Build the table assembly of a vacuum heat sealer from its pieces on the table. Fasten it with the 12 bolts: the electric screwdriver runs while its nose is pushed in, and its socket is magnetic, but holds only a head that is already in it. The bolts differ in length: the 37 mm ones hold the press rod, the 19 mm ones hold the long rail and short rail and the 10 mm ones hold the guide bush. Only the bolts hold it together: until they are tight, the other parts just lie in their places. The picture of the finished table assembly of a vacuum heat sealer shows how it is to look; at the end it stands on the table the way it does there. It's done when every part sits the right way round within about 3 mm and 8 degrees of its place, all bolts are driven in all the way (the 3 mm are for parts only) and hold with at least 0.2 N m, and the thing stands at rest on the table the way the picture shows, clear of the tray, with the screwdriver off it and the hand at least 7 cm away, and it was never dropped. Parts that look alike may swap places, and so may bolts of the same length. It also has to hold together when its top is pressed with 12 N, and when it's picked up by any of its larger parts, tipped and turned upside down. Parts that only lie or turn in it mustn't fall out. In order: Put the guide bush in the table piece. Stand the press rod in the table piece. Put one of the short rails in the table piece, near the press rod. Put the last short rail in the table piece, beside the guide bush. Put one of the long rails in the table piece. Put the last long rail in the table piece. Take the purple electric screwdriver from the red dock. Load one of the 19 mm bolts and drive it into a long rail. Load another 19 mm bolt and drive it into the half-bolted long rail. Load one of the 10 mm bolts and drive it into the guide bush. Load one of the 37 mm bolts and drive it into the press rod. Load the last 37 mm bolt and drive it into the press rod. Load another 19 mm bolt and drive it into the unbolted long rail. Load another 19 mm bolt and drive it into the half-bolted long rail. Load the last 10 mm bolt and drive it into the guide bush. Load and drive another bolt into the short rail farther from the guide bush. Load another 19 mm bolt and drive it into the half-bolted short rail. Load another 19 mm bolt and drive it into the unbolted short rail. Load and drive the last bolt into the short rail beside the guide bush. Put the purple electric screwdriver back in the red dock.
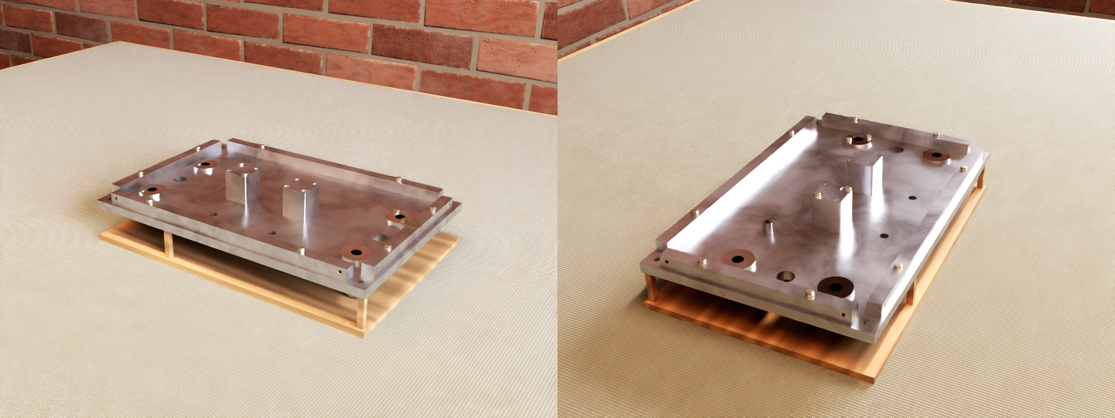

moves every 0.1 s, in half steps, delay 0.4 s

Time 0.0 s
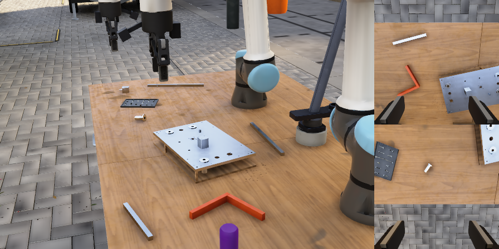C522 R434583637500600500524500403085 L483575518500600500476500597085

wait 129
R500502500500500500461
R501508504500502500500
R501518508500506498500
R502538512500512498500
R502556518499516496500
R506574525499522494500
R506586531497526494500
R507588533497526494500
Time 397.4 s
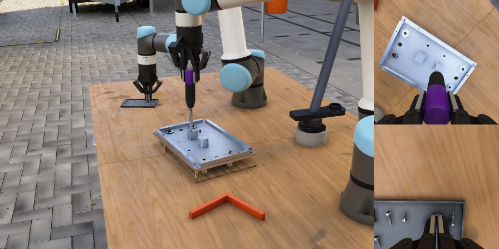C522 R454654704496600501599504489002 L501594577500600500414499552031

L502508500
L500514500
L500514500
hold
hold
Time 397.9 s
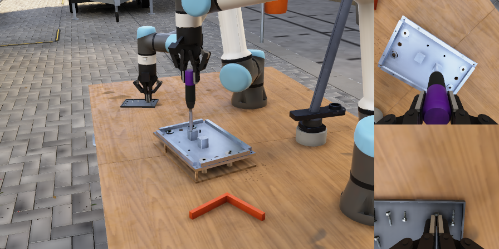C522 R454654704496600501599504489002 L501595577500600500414499552031

hold
hold
hold
hold
hold
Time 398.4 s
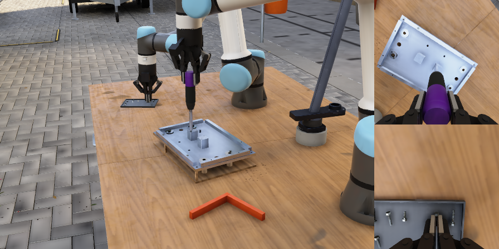C522 R454654704496600501599504489002 L501596577499600500414499552031

hold
hold
hold
hold
hold
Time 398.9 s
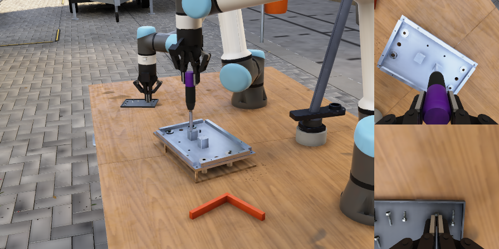C522 R454654704496600501599504489002 L501596577499600500414499552031

hold
hold
hold
hold
hold
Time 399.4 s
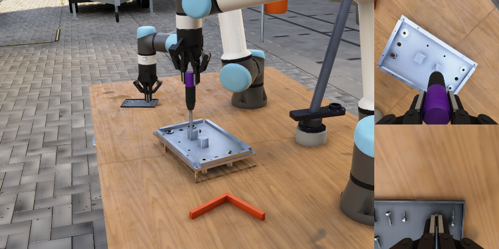C522 R454654704496600501599504489002 L502596577499600500414499552031

hold
hold
hold
hold
hold
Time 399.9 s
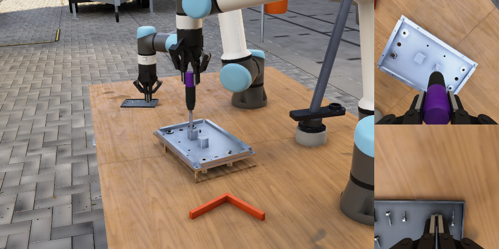C522 R454654704496600501599504489002 L502596577499600500414499552031

hold
hold
hold
R500498500
R500492500 L500508500
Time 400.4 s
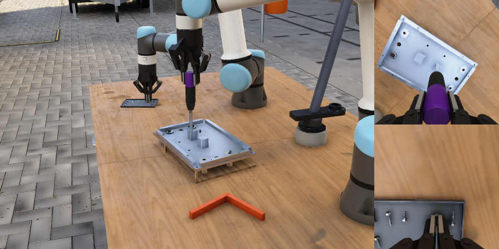C522 R454654704496600501599504489002 L501597577499600500414499552031

R505482495498504498500
R512472484495510495500
R524470468494518487500
R538474452491528479500
R552480438488534473500
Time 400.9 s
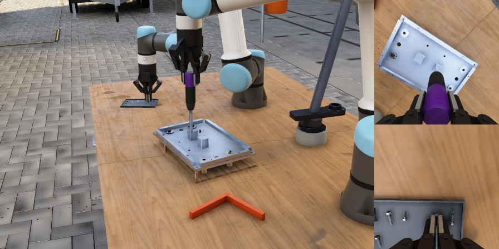C522 R454653703496600501599504489002 L502597577499600500414499552031

R559484429488538469500 L500508500
R562486425489542465500
R562488425491544463500
R560486425492542461500
R562486425494540460500
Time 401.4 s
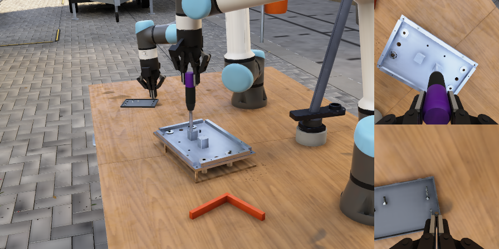C522 R462646693509599494595490470002 L501597577499600500414499552031

R560488425496538460500
R562488425498538458500
R562486425500538456500 L500508500
R562486425502536455500
R562486427506534455500
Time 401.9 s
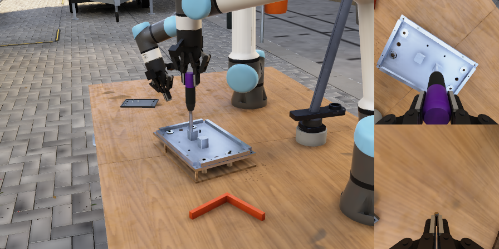C522 R479643673535591479568460439002 L501597577499600500414499552031

R561486429508532454500
R560486427508530453500
R560486427509528452500 L500508500
R562486425511526452500
R560484425513524452500
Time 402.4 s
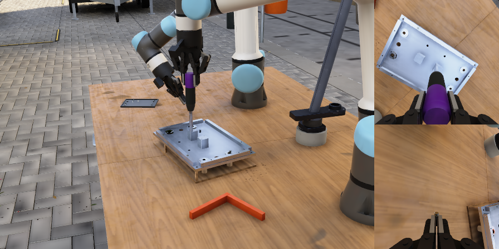C522 R496639653558574466524444421002 L501597577500600500414499552031

R559484427513522450500
R560484425515520447500 L502508500
R559486427515516449500
R558486425517514449500
R557486429517512451500 L500508500
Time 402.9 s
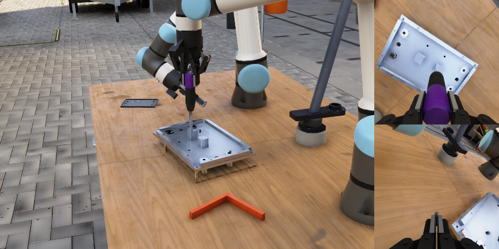C522 R512635632575549456481453414002 L501597577500600500414500551031

R552488436516510455500
R539492450513508464500
R526494466509504475500
R516496482504502485500
L500510500
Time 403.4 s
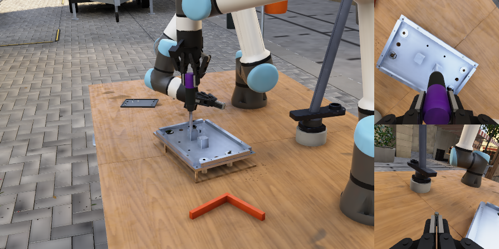C522 R528631612585519451453483413002 L501598577499600500414499552031

hold
hold
hold
hold
R500500498
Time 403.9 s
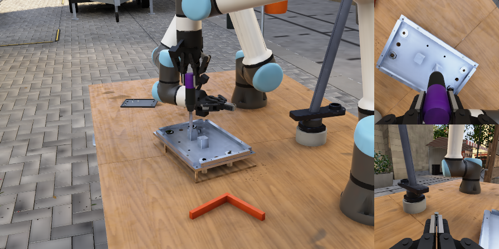C522 R535629604586505449449499414002 L501598577499600500414499552031

L502510500
hold
hold
hold
hold
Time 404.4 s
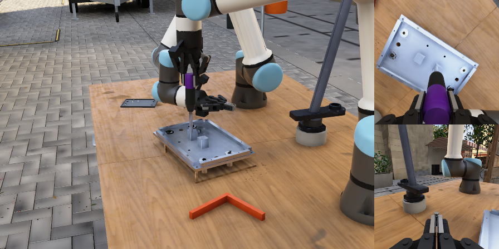C522 R535629604586505449449499414002 L501598577500600500414499552031

hold
hold
hold
hold
hold
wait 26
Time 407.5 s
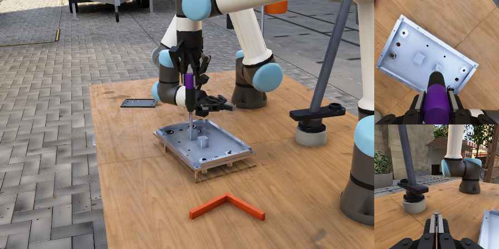C522 R535629604586505449449499414002 L501598577499600500414499552031

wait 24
L500508500
L500506500
L500500500
L502494502
L513486508
L527478518
L545468534
L552466541
L563466550
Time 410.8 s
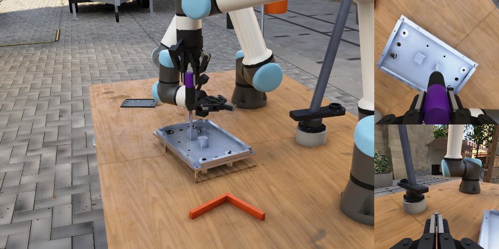C522 R535629604586505449449499414002 L501597577499600500414499552031

L568466551
L570466553
L570468555
L570472553
L570474551
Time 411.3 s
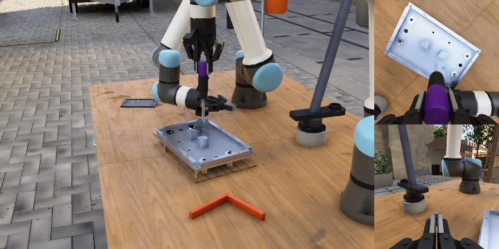C522 R535629604586505449449499414002 L514590586499600500414499552031

L552480539
L536490527
L518498516
L507502507
hold
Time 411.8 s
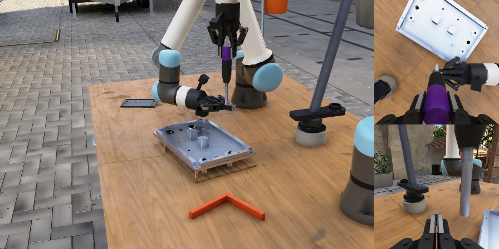C522 R535629604586505449449499414002 L533582600499600500414499552031

L500500500
hold
hold
hold
hold
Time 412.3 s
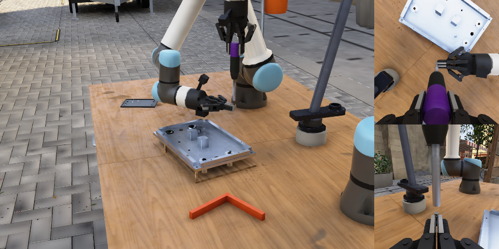C522 R535629604586505449449499414002 L538581604500600500414499552031

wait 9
L500500500
L500504500
L500506500
L502508498
L502508498
L500506500
L500504500
L500504500
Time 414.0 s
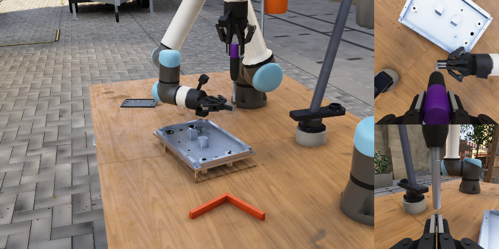C522 R535629604586505449449499414002 L538582604500600501414499552031

L500504500
L500506500
L500506500500516500500
L502506500500546500500
L504504497500568500500
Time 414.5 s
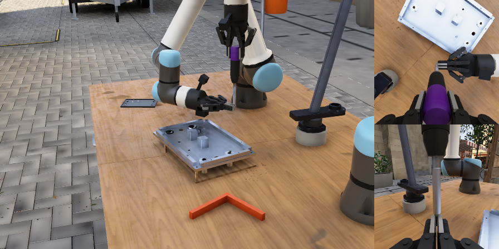C522 R535629604586505449449499414002 L538584604500600501414499552031

L503502495500574500500
L501504496500576500500
L501504496500574500500
L501500496500572500500
L502502498500572500500
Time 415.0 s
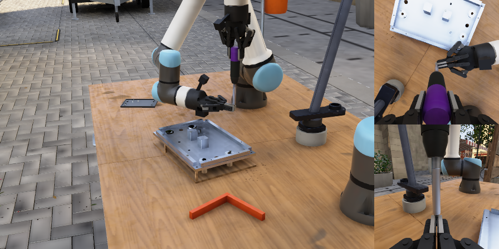C522 R535630604586506449449499414002 L539585604500600500433499574031

L500502500
L500500502500482500500
L500500502500458500500
L500500500500474500500
hold
